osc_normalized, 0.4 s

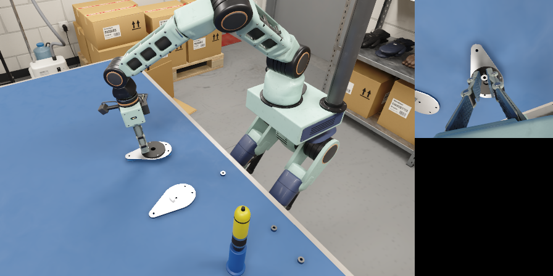R 508 -131 48, -12 3 -99, -25 -97 0, 16. Camera 769 655 752, -42 -64 -64, -84 54 1

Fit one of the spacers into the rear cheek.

[0.003, -0.008, -0.024, 0.000, 0.000, 0.000, 0.84]
